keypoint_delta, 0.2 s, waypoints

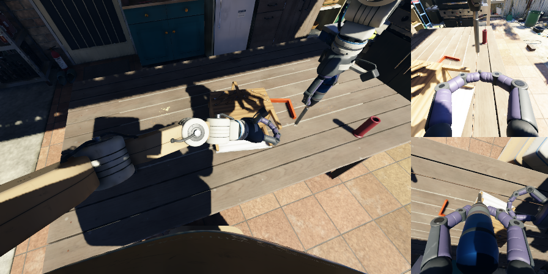R 321 357 387, 2 100 -2, -86 1 -50, 24, tips 0 -21 145, 0 19 145. L 235 458 352, 87 38 32, 34 0 -94, 0, tips 0 7 130, 0 -6 130. Base. Head 0 55. Camera 671, 0 82 57, 100 0 0

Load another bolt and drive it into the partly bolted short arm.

R500500501487500493513500508t500521491i500469485 L500501501t500498498i500504498 B510465571
